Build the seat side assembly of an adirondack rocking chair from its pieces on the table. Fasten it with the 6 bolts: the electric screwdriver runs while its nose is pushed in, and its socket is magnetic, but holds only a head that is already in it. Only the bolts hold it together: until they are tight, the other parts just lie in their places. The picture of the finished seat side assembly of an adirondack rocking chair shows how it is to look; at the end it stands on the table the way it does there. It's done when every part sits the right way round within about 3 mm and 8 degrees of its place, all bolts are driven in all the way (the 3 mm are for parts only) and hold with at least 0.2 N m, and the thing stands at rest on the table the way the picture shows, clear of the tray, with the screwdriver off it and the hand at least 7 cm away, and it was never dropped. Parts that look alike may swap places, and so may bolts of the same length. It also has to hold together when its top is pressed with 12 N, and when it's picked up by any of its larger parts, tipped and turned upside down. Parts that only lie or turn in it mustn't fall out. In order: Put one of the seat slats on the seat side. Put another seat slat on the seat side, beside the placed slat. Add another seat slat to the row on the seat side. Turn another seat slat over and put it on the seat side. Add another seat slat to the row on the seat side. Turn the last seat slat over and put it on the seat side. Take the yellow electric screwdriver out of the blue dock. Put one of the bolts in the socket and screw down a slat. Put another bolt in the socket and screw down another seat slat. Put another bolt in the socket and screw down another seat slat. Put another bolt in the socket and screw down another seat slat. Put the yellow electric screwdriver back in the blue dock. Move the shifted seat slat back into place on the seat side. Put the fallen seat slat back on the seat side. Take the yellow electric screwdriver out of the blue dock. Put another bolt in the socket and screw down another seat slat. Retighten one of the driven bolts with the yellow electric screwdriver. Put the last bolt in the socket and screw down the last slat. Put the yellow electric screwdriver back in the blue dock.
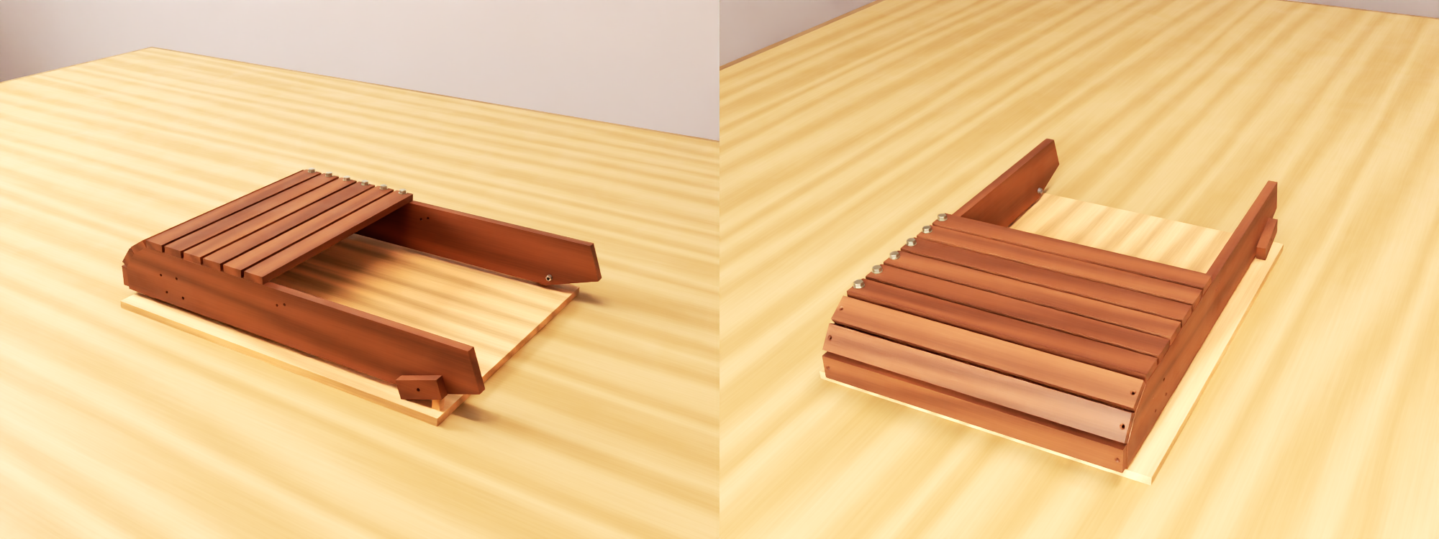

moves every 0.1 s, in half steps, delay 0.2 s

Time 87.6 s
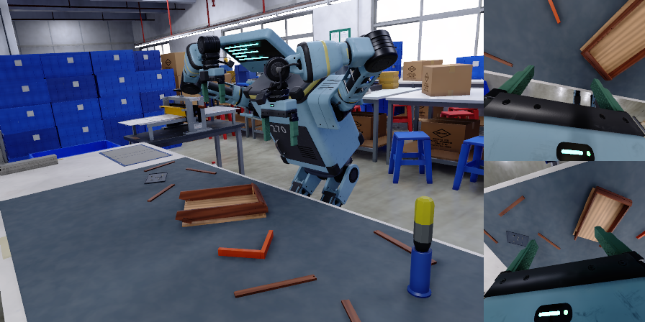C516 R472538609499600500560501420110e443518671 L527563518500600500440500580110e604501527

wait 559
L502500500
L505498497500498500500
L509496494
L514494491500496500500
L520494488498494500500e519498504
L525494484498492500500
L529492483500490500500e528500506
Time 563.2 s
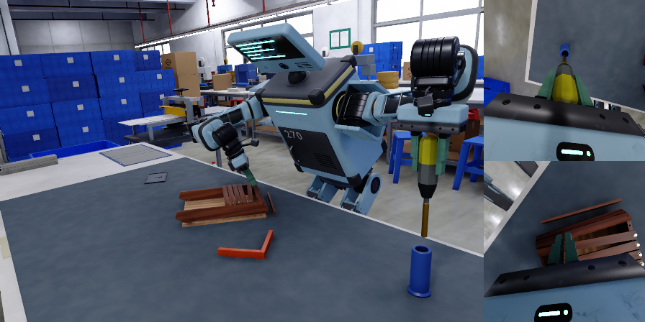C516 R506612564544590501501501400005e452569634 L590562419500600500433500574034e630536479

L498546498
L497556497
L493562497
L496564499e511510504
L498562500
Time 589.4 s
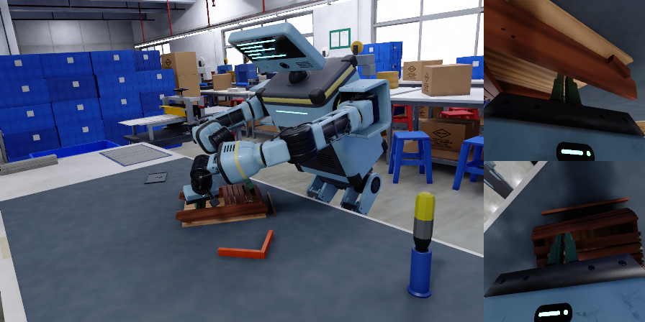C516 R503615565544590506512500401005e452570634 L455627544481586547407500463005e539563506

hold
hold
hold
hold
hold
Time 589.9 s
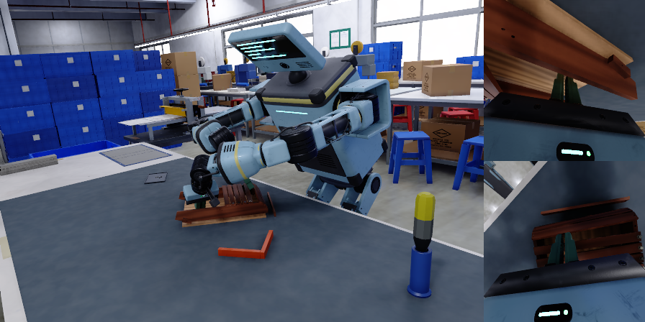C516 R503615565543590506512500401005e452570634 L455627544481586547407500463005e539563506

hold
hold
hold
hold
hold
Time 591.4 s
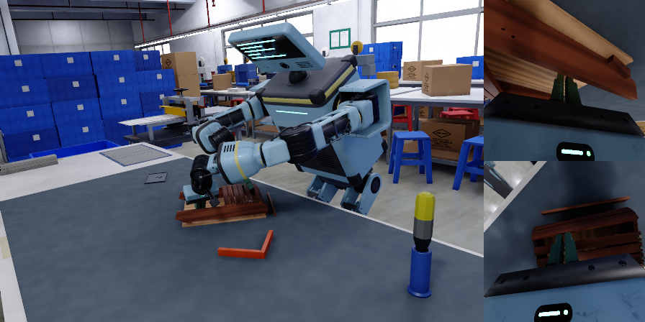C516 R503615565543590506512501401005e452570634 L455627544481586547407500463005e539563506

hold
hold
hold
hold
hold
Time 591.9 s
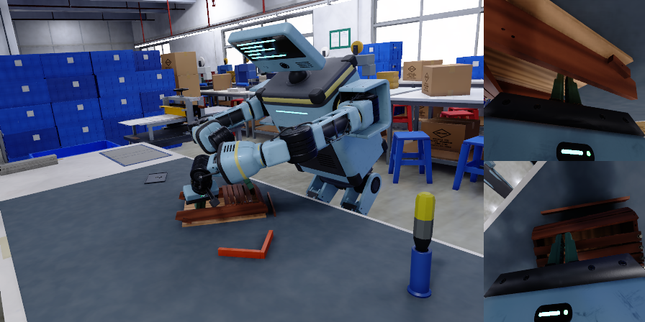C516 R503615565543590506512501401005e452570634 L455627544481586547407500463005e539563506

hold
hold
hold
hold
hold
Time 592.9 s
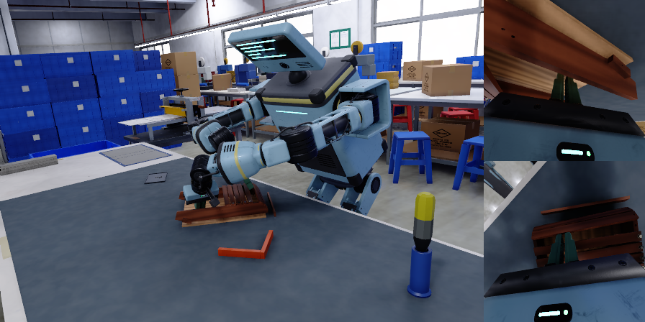C516 R503615565543590506512501401005e452570634 L455627544481586547407500463005e539563506

hold
hold
hold
hold
hold
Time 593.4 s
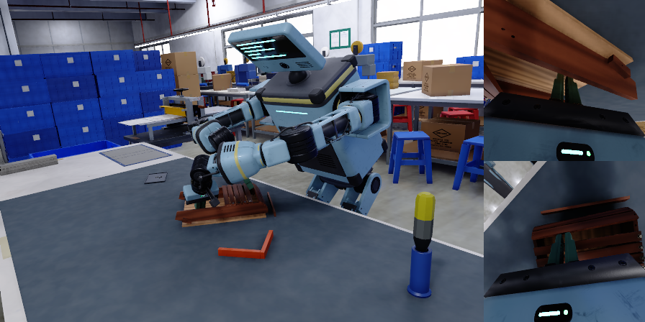C516 R503615565543590506512501401005e452570634 L455627544481586547407500463005e539563506

hold
hold
hold
hold
hold
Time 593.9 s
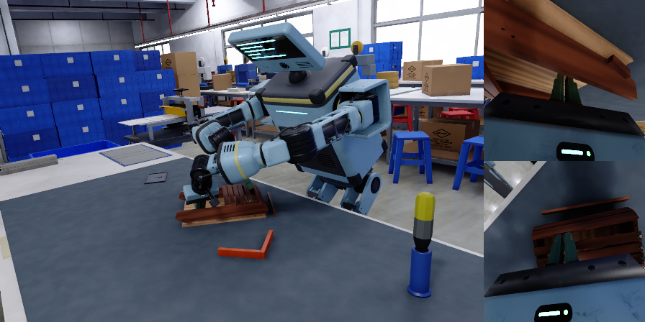C516 R503615565543590506512501401005e452570634 L455627544481586547407500463005e539563506

hold
hold
R502502498498504502500
R505502497499506504500
R506502499500506508500
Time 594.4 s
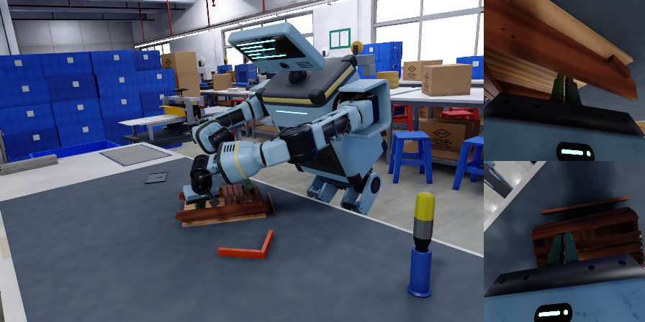C516 R503615565543590505511500401005e452570634 L455627544481586547407500463005e539563506

R504502499500504510500
R500504498498502511500
R498504498498502511500
R496504499500500510500
R496502499500500508500
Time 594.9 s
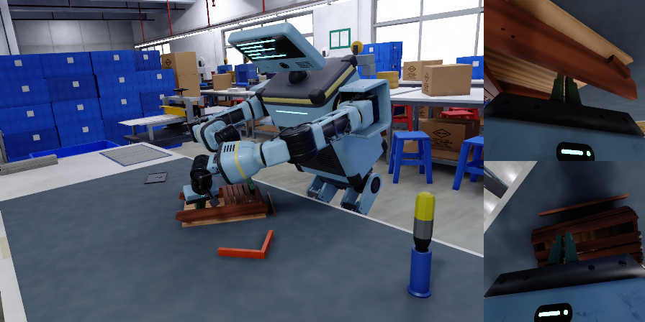C516 R504616564534594502507500400005e452568632 L455627544481586547407500463005e539563506

R496502499
R494502501
R492502500
R494502499500498500500
R493502497
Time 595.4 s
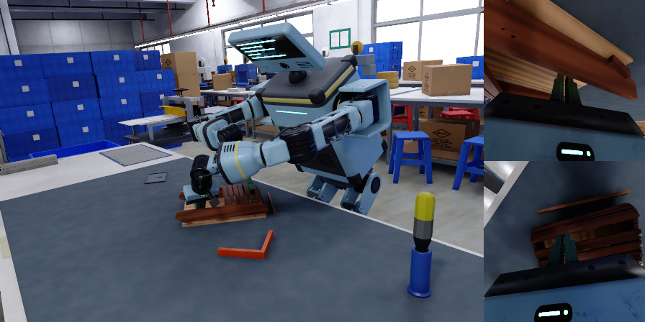C516 R504616565530595502507500400005e452567632 L455627544481586547407500463005e539563506

R493502497
R494502499502498500500
R492502500
R492502500500498500500
hold
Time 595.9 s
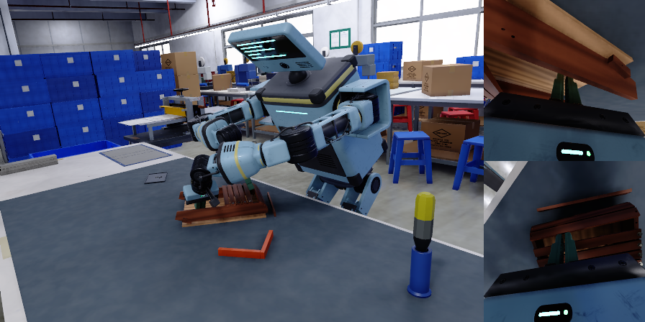C516 R503616564531595503509500400005e452567632 L455627544481586547407500463005e539563506

hold
hold
hold
hold
hold
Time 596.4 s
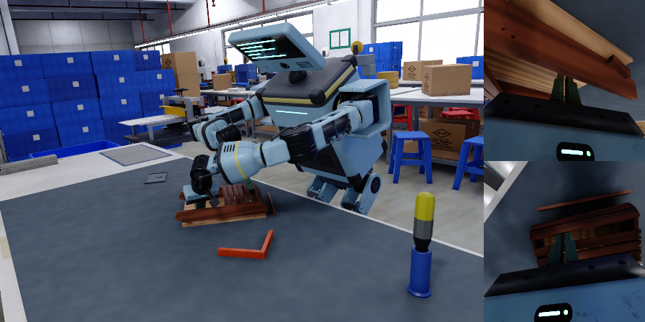C516 R503616564531595503510500400005e452567632 L455627544481586547407500463005e539563506

hold
hold
hold
hold
hold
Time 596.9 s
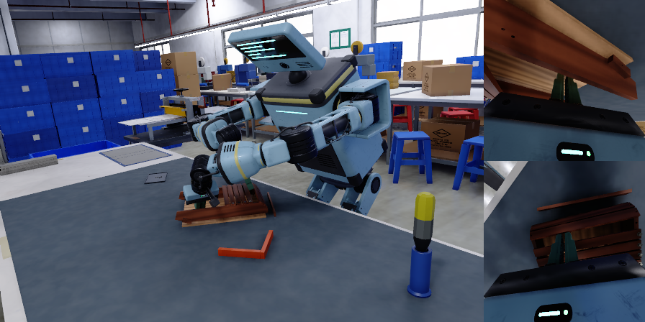C516 R503616564531595503510500400005e452567632 L455627544481586547407500463005e539563506

hold
hold
hold
hold
hold
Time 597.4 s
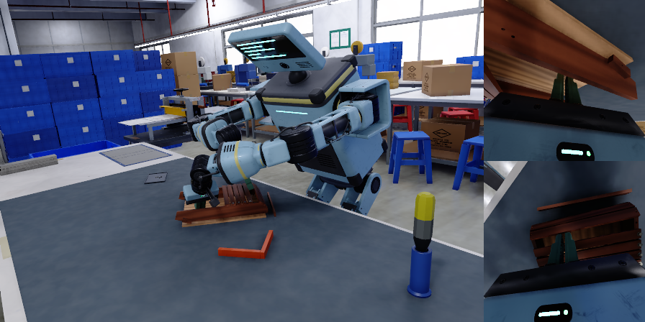C516 R503616564531595503510500400005e452567632 L455627544481586547407500463005e539563506

hold
hold
hold
hold
hold
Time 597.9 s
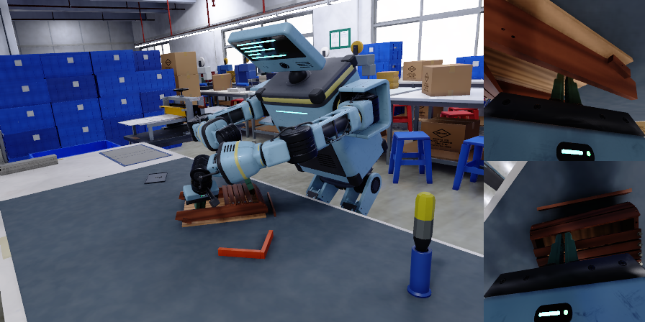C516 R503616564531595503510500400005e452567632 L455627544481586547407500463005e539563506

hold
hold
hold
hold
hold
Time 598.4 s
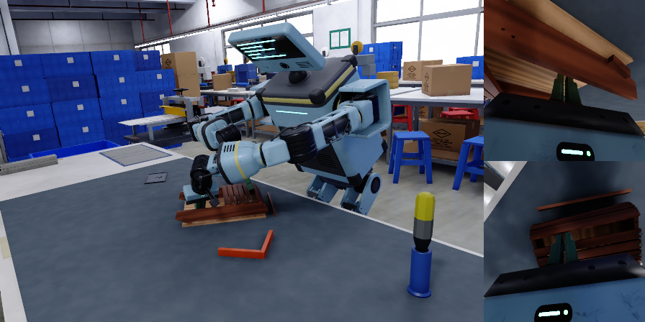C516 R503616564531595503510500400005e452567632 L455627544481586547407500463005e539563506

hold
R496502499
hold
hold
hold
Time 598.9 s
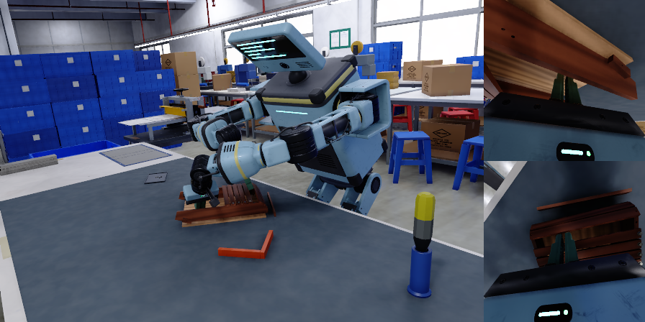C516 R502616564530595503510500400005e452567632 L455627544481586547407500463005e539563506

hold
hold
hold
hold
hold
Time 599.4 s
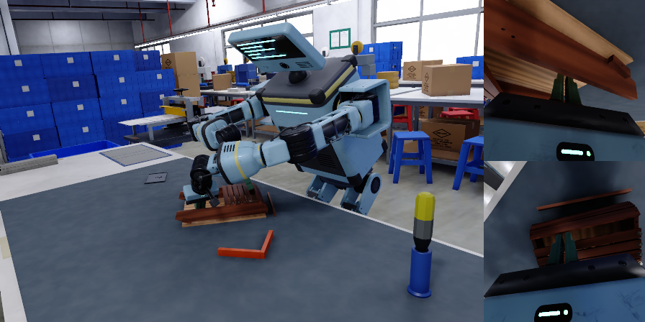C516 R502616564530595503510500400005e452567632 L455627544481586547407500463005e539563506

hold
hold
hold
hold
hold
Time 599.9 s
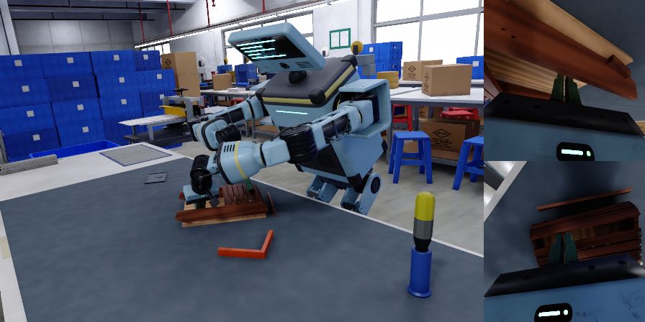C516 R502616564530595503510500400005e452567632 L455627544481586547407500463005e539563506

hold
hold
hold
hold
hold
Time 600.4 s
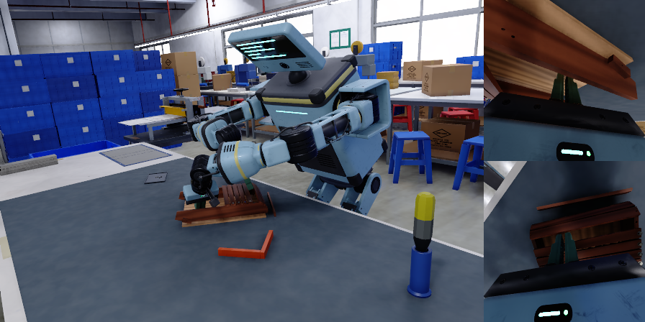C516 R502616564530595503510500400005e452567632 L455627544481586547407500463005e539563506

hold
hold
hold
hold
hold
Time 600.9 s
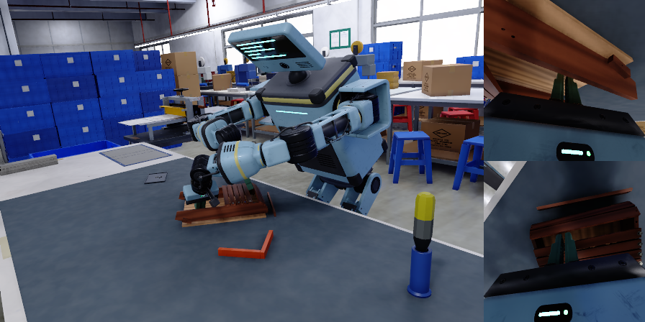C516 R502616564530595503510500400005e452567632 L455627544481586547407500463005e539563506

hold
hold
hold
hold
hold
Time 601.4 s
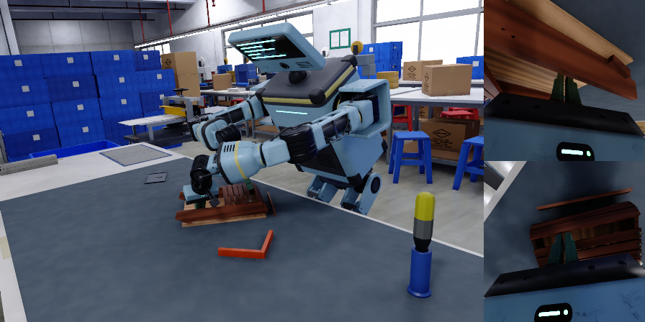C516 R502616564530595503510500400005e452567632 L455627544481586547407500463005e539563506

hold
hold
hold
hold
hold
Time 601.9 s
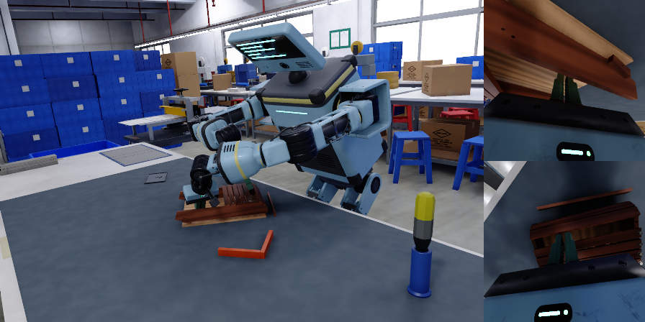C516 R502616564530595503510500400005e452567632 L455627544481586547407500463005e539563506

hold
hold
hold
hold
hold
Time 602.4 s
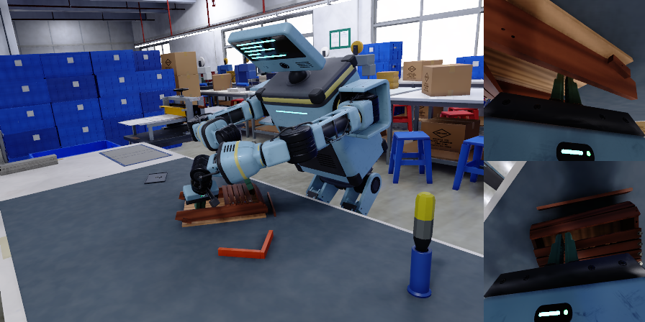C516 R502616564530595503510500400005e452567632 L455627544481586547407500463005e539563506

hold
hold
hold
hold
hold
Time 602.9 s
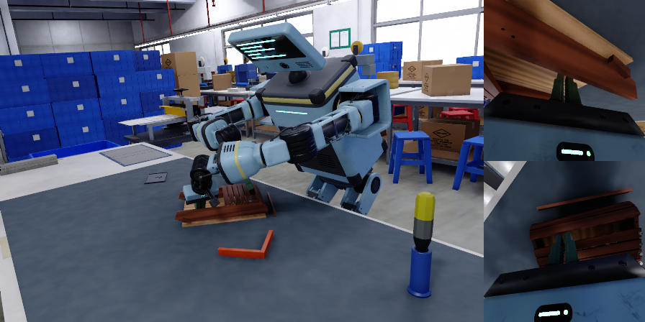C516 R502616564530595503510500400005e452567632 L455627544481586547407500463005e539563506

hold
R496502499
hold
hold
R496502499500498500500
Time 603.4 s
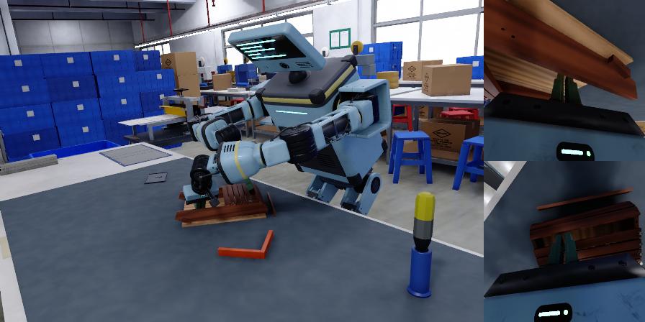C516 R502616564530595503510500400005e452567632 L455627544481586547407500463005e539563506

hold
hold
hold
hold
hold
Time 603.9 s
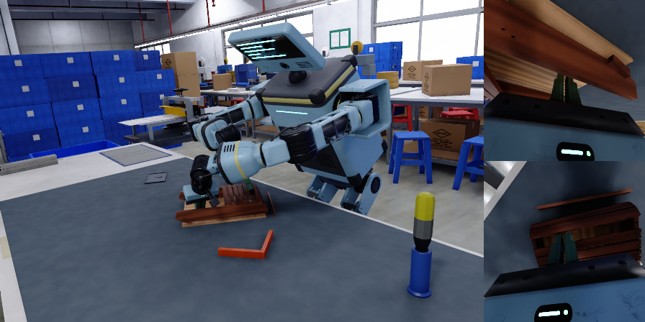C516 R502616564530595503511500401005e452567632 L455627544481586547407500463005e539563506

hold
hold
hold
hold
hold
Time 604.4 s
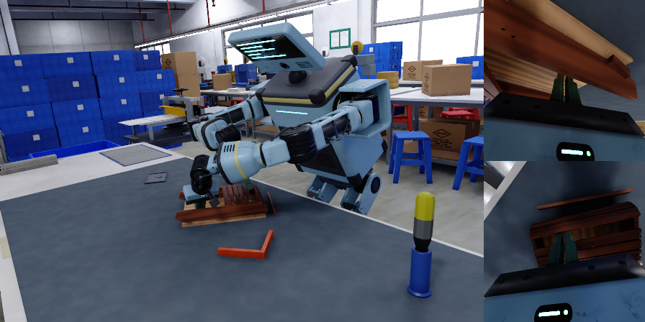C516 R502616564530595503511500401005e452567632 L455627544481586547407500463005e539563506

hold
hold
hold
hold
hold
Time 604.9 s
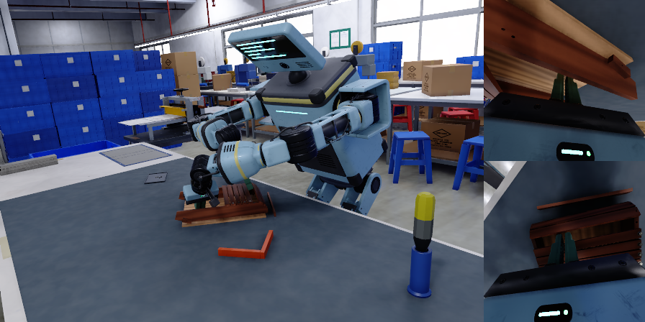C516 R502616564530595503511500401005e452567632 L455627544481586547407500463005e539563506

hold
hold
hold
hold
hold
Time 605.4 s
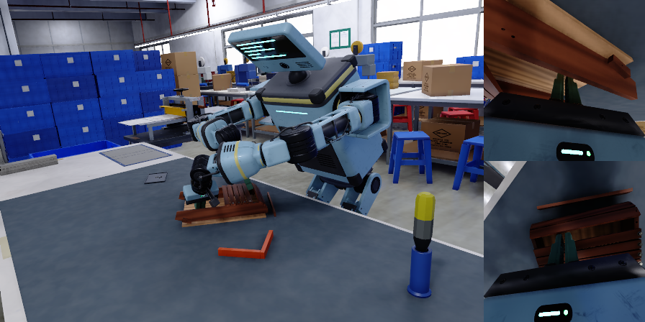C516 R502616564530595503511500401005e452567632 L455627544481586547407500463005e539563506

hold
hold
hold
hold
hold
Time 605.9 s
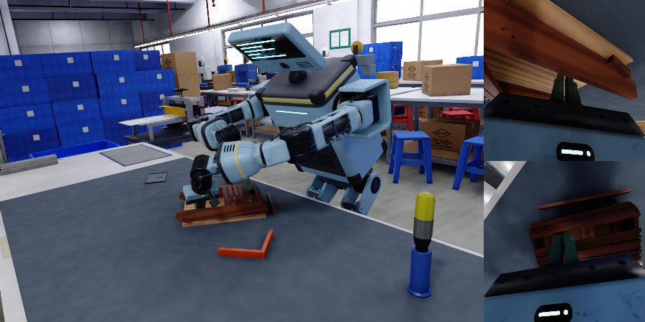C516 R502616564530595503511500401005e452567632 L455627544481586547407500463005e539563506

hold
hold
hold
hold
hold
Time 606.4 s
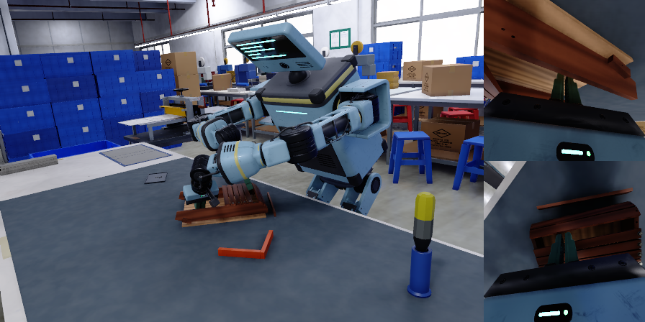C516 R502616564530595503511500401005e452567632 L455627544481586547407500463005e539563506

hold
hold
hold
hold
hold
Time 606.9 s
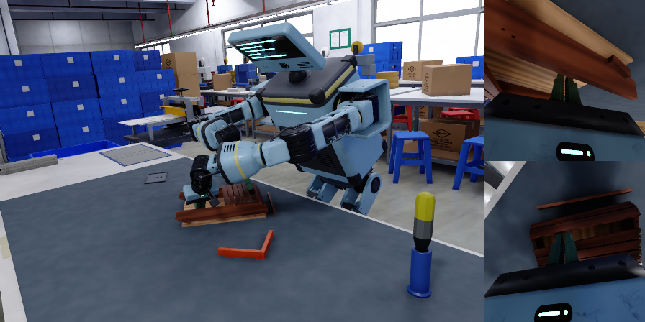C516 R502616564530595503511500401005e452567632 L455627544481586547407500463005e539563506

hold
hold
hold
hold
hold
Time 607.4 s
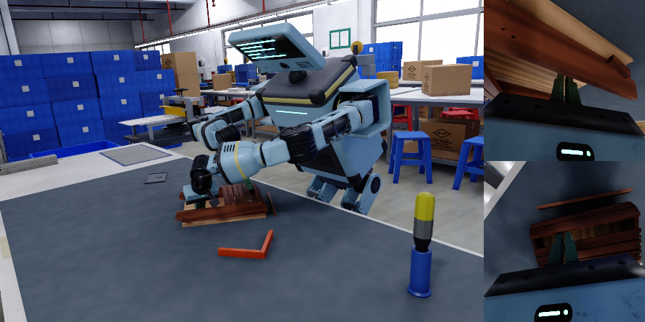C516 R502616564530595503511500401005e452567632 L455627544481586547407500463005e539563506

hold
hold
hold
hold
hold
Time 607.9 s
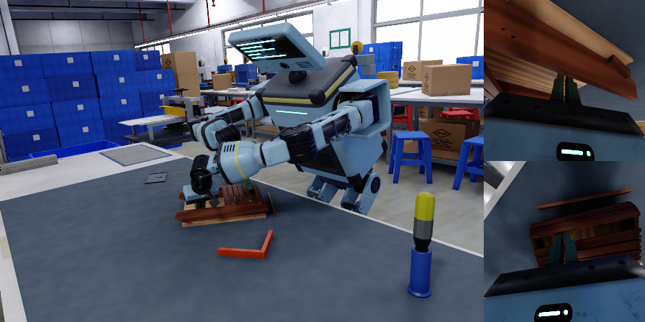C516 R502616564530595503511500401005e452567632 L455627544481586547407500463005e539563506

hold
hold
hold
hold
hold
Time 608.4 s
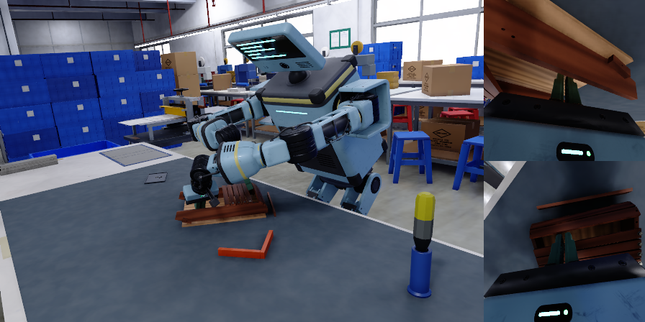C516 R502616564530595503511500401005e452567632 L455627544481586547407500463005e539563506

hold
hold
hold
hold
hold
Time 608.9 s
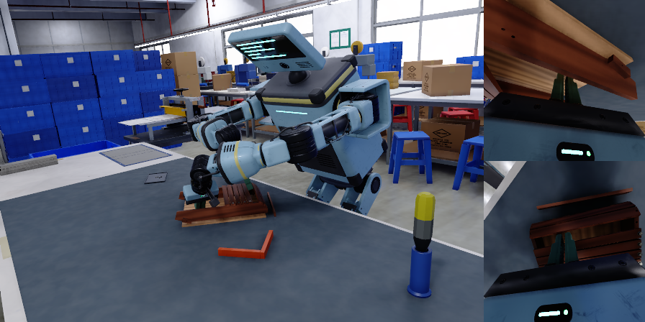C516 R502616564530595503511500401005e452567632 L455627544481586547407500463005e539563506

hold
hold
hold
hold
hold
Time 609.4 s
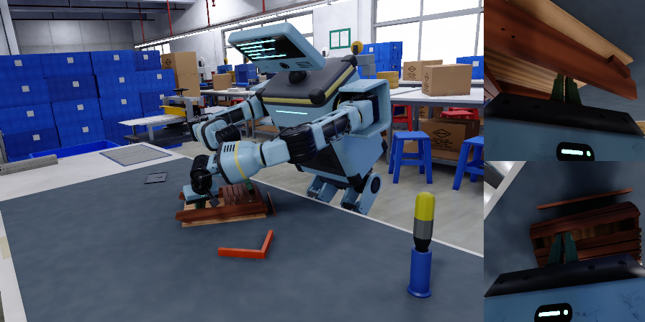C516 R502616564530595503511500401005e452567632 L455627544481586547407500463005e539563506

hold
hold
hold
hold
hold
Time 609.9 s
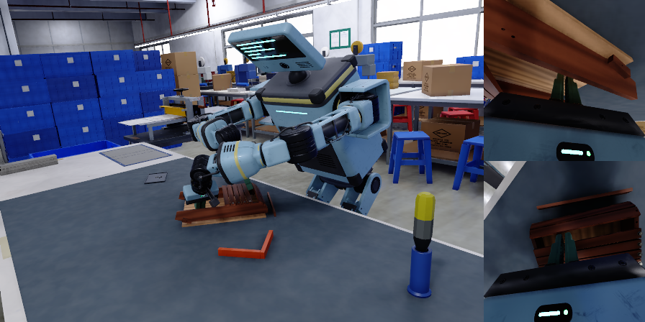C516 R502616564530595503511500401005e452567632 L455627544481586547407500463005e539563506

hold
hold
hold
hold
hold
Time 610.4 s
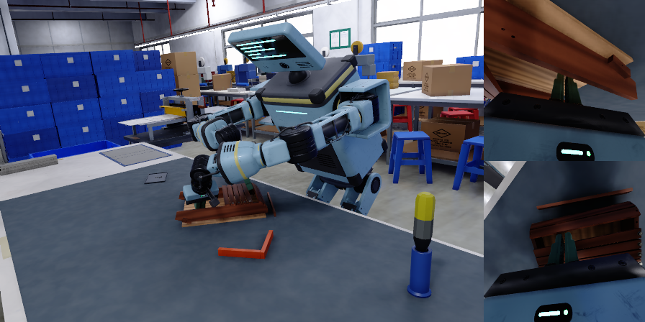C516 R502616564530595503511500401005e452567632 L455627544481586547407500463005e539563506

hold
hold
hold
hold
hold
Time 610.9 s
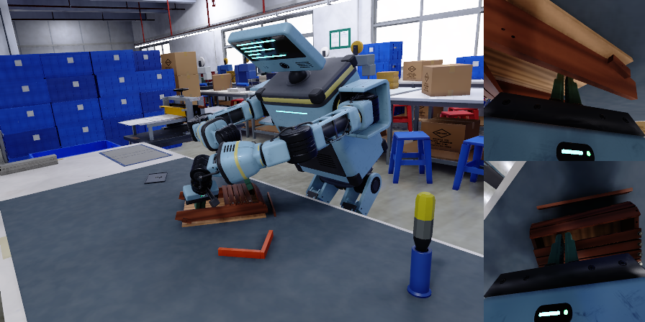C516 R502616564530595503511500401005e452567632 L455627544481586547407500463005e539563506

hold
hold
hold
hold
hold
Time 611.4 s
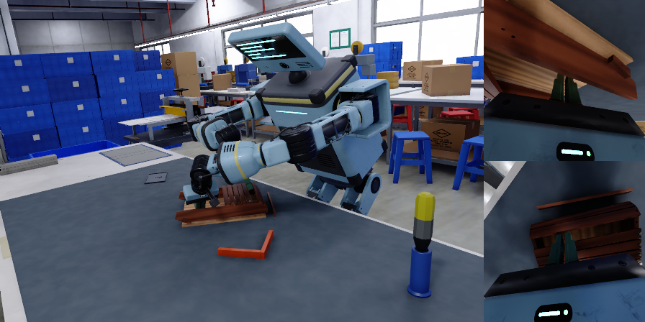C516 R502616564530595503511500401005e452567632 L455627544481586547407500463005e539563506

hold
hold
hold
hold
hold
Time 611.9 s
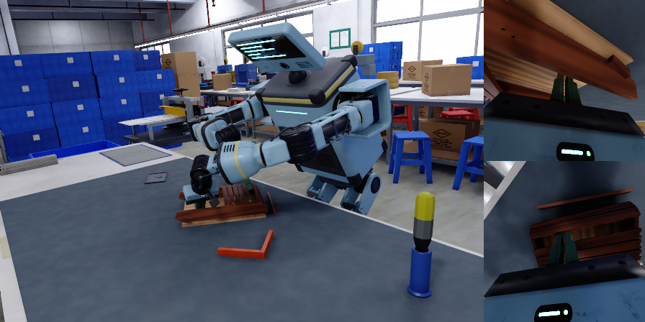C516 R502616564530595503511500401005e452567632 L455627544481586547407500463005e539563506

hold
hold
hold
hold
hold
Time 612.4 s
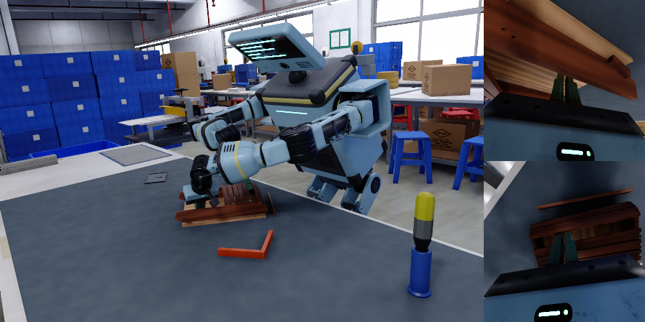C516 R502616564530595503511500401005e452567632 L455627544481586547407500463005e539563506

hold
hold
hold
hold
hold
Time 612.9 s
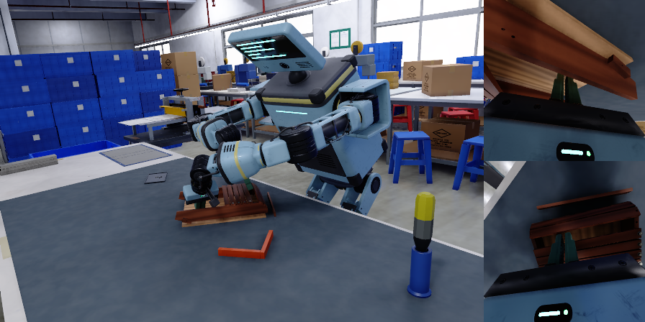C516 R502616564530595503511500401005e452567632 L455627544481586547407500463005e539563506

hold
hold
hold
hold
hold
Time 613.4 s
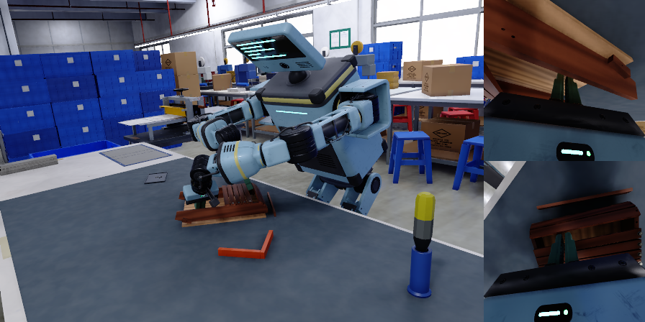C516 R502616564530595503511500401005e452567632 L455627544481586547407500463005e539563506

hold
hold
hold
hold
hold
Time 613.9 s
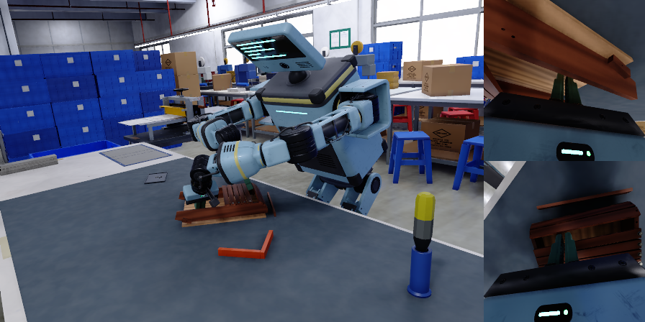C516 R502616564530595503511500401005e452567632 L455627544481586547407500463005e539563506

hold
hold
hold
hold
hold
